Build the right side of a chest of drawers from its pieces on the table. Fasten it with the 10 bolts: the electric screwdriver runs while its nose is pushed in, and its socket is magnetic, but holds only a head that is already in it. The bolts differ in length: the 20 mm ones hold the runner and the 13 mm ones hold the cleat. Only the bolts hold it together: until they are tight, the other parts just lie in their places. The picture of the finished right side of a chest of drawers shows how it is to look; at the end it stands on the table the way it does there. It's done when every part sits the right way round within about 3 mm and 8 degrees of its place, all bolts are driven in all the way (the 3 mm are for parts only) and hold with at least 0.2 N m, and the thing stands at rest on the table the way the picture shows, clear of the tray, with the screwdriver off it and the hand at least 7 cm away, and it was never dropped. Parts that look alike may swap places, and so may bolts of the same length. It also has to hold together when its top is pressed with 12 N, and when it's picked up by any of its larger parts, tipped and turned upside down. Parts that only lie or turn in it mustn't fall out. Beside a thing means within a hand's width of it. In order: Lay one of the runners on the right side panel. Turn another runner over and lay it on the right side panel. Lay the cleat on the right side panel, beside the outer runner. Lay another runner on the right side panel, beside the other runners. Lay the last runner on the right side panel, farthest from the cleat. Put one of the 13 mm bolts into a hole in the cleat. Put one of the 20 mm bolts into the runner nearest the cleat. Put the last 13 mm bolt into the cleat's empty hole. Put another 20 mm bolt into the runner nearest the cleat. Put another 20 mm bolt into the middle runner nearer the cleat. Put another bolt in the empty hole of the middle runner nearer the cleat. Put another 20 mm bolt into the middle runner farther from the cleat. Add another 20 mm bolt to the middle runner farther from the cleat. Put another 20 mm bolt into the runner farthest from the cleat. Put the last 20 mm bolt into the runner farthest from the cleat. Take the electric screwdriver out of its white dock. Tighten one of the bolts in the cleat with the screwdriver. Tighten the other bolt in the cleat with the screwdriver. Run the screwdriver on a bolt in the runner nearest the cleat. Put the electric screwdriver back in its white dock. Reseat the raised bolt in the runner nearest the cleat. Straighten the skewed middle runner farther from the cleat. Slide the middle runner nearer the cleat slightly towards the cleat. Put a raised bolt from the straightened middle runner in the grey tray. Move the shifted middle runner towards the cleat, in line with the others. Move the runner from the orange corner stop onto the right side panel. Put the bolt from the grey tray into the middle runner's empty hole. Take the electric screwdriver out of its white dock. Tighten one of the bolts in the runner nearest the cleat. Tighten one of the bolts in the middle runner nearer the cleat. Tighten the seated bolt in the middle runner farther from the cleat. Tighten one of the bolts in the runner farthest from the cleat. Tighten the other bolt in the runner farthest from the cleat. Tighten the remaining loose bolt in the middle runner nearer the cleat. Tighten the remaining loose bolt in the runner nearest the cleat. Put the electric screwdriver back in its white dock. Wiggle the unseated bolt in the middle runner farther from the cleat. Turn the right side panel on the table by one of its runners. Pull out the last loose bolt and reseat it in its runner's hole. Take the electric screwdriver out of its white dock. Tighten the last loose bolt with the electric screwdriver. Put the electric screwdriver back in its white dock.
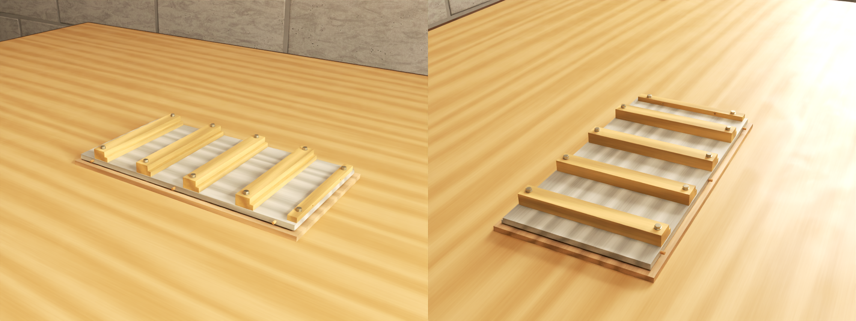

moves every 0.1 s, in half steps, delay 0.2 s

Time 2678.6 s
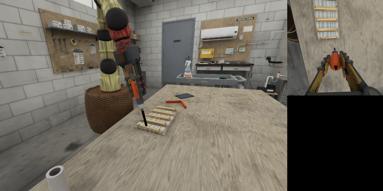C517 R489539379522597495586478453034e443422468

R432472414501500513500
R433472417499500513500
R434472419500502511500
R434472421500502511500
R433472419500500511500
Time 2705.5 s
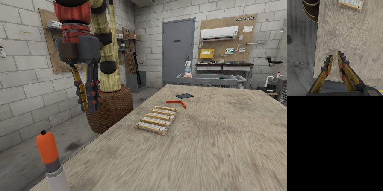C517 R460537340501600498598499482018e441436439

R564508580500422500500
R565506583500414500500
R564502584500410500500
R564502584501410498500
R565500583501408498500
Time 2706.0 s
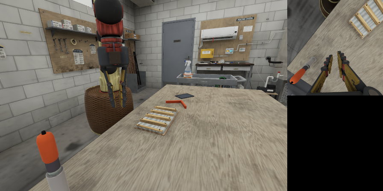C517 R476541360502600498590499543018e446429452

R566502579501408498500
R567502577501408498500
R564504578501408498500
R564504580501408498500
R563504582501410498500
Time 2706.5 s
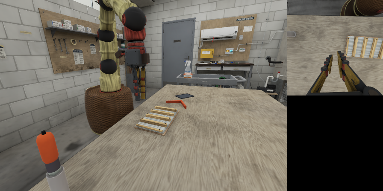C517 R496543383503600500519500598018e451424466

R564506580501414496500
R563512577503420497500
R561522575504434495500
R560536574504448495500
R558548571504460495500
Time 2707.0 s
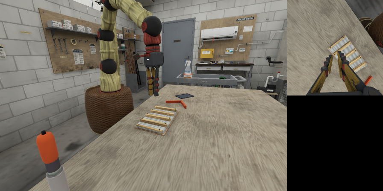C517 R513546403503600503443500582018e456423473

R557556569507470494500
R554560566507476494500
R552558565507478494500
R550556564507478494500
R547556561506480496500
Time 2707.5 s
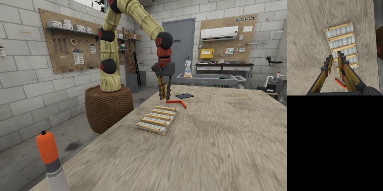C517 R528559420505600508421499562018e464427474

R537554548504484495500
R527552536504488495500
R515546523
R508536512501498498500
R502524505
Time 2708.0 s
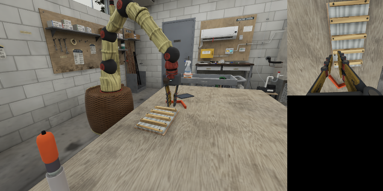C517 R539574434506599513412499547018e474433472

R497514501
R498506499
R498500499
hold
hold
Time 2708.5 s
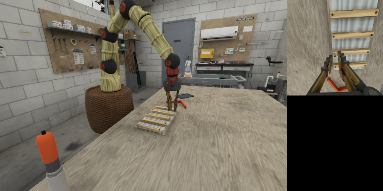C517 R540581436506599513411500546018e478437471

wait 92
R497498501500500500497
R500502500
R500508500500500500495
R500514500500500500505
R498516499
R497512501e515506489
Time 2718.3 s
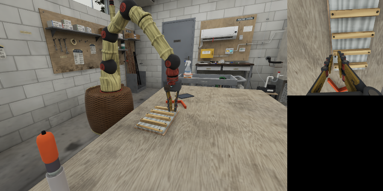C517 R541582436506599513411499546014e478437470

R497508501501500498500
R497504501
R496504500500500500503
R497498501500500500503
R499496502500500500495
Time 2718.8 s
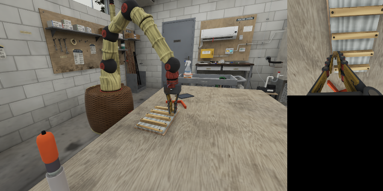C517 R540586436507599514411500546013e480439468

hold
hold
R498496499500500500506
hold
hold
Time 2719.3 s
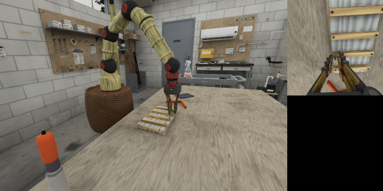C517 R541586436506599514411499546015e480439468

R497498501
hold
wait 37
R499500502
hold
hold
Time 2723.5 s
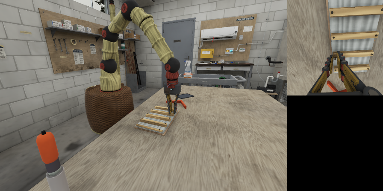C517 R540586436506599514411499546012e480439468

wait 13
R498498499
hold
hold
R497498501
hold
hold
hold
hold
hold
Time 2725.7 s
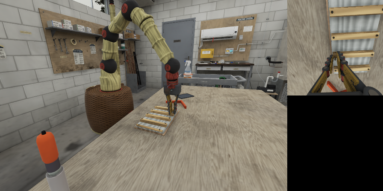C517 R540587436506599514411499546012e481439468

hold
hold
hold
hold
hold
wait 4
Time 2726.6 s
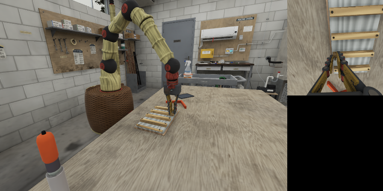C517 R540587436506599514411499546012e481439468

hold
R498500499
hold
hold
hold
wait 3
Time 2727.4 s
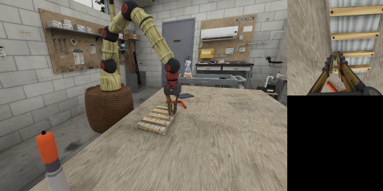C517 R540587435506599514411499546012e481439468

hold
hold
hold
hold
hold
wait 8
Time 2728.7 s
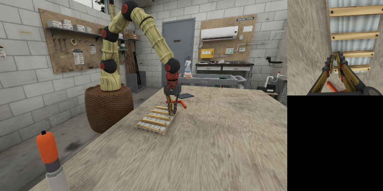C517 R540587435506599514411499546012e481439468

hold
hold
hold
hold
hold
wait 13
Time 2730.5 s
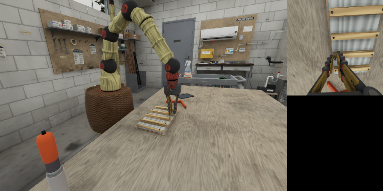C517 R540587435506599514411499546012e481439468

hold
hold
hold
hold
hold
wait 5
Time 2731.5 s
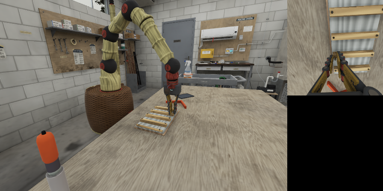C517 R540587435506599514411499546012e481439468

hold
hold
hold
hold
hold
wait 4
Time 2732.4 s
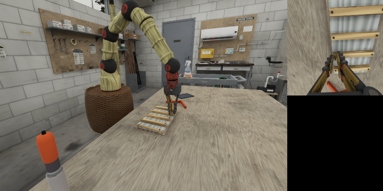C517 R540587435506599514411499546012e481439468

hold
hold
hold
hold
hold
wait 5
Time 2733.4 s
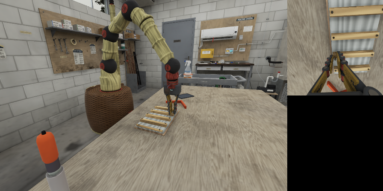C517 R540587435506599514411499546012e481439468

hold
hold
hold
hold
hold
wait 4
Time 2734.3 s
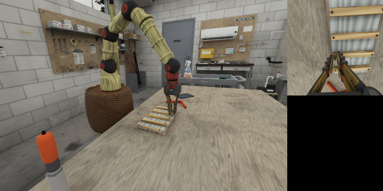C517 R540587435506599514411499546012e481439468

hold
hold
hold
hold
hold
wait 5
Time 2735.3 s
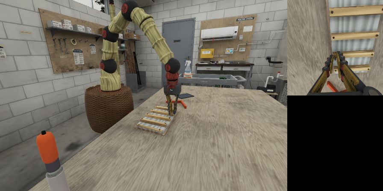C517 R540587435506599514411499546012e481439468

hold
hold
R500498500
R499496502
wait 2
R499498504
hold
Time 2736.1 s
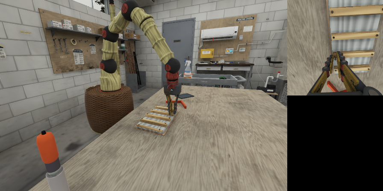C517 R541587436506599514411499546012e481439468

hold
R497500501
hold
hold
hold
hold
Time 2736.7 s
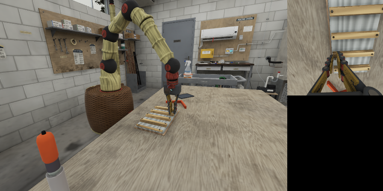C517 R541587436506599514411499546012e481439468

hold
hold
hold
hold
hold
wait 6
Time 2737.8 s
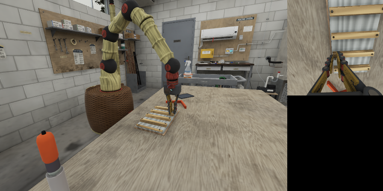C517 R541587436506599514411499546012e481439468

hold
hold
hold
hold
hold
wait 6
